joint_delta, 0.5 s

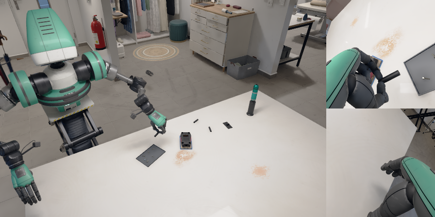R joints 10 70 -9 119 50 -62 34, 486 -341 862, 0 0 -100, 100 0 0, 96, tips 15 -12 123, 21 106 124, 4 106 125, -13 107 122, -28 104 102. L joints 32 50 -24 110 25 -86 43, 533 331 858, -5 14 -99, -96 -29 0, 0, tips 17 -35 106, 19 -54 108, 7 -45 63, -10 -43 56, -22 -42 51. Torso joints 229. Base. Camera 1362 -241 1738, -66 48 -58, 61 79 -4

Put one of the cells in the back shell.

R500500500499501500499500t500500500i500500500m500500500r500500500l500500500 L611437483250400484543500t501494497i502506496m500500500r500500500l500500500
